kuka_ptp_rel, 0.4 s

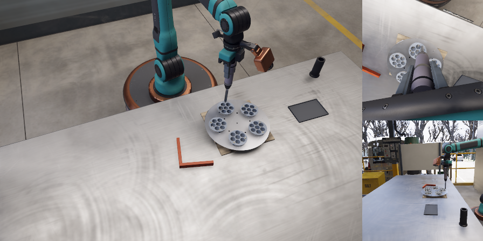R joints -32 -12 110 1 79 -21, 470 264 215, 4 4 -100, -81 59 -1, 32. Base. Camera 1384 88 1046, -63 -1 -78, -2 100 0

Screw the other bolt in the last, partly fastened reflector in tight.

PTP_REL {A1 -0.03, A2 -0.02, A3 0.25, A4 0.00, A5 -0.23, A6 0.03}
GRIP(0.6)
